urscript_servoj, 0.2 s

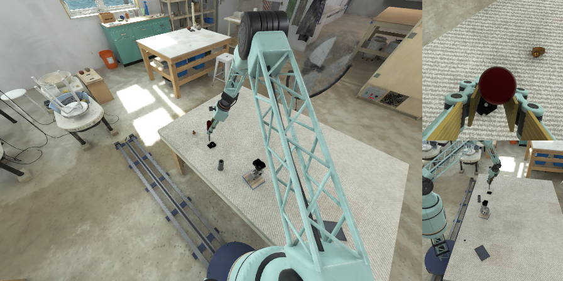R joints -18 63 86 41 36 -118, 840 406 181, -8 38 -92, 98 20 0, 34. Torso joints 349. Base. Head 12 50. Camera 55 226 1014, 63 13 -77, 21 -98 0
servoj([-0.3221, 1.0982, 1.4990, 0.7186, 0.6205, -2.0544])
rq_move(205)
set_torso([0.349])
set_base([0.000, 0.000, 0.0000])
set_head([0.2098, 0.8743])

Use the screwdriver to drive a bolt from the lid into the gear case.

servoj([-0.3219, 1.1049, 1.4966, 0.7232, 0.6175, -2.0599])
rq_move(226)
